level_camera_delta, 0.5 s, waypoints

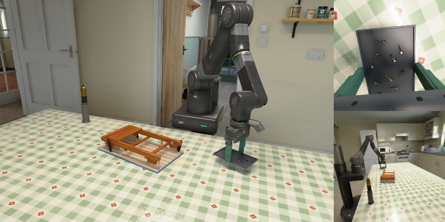R 287 459 863, 0 100 1, -71 0 -71, 96. Base. Camera 504, 1 31 95, 100 -3 0

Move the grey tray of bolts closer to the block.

R488528510500522500490 B500500500
